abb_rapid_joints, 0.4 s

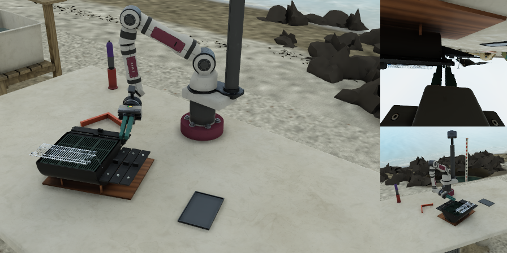R joints 51 53 134 67 92 -35, 352 -60 108, 79 57 -23, -59 81 0, 6. Camera 1178 902 839, -68 -55 -49, -64 77 1
MoveAbsJ [50.9,53.2,133.5,67.5,91.9,-34.6], vmax, fine, tool0;
g_MoveTo 6.2;

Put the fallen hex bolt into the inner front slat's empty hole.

MoveAbsJ [50.9,54.0,133.1,67.6,91.9,-35.0], vmax, fine, tool0;
g_MoveTo 4.5;
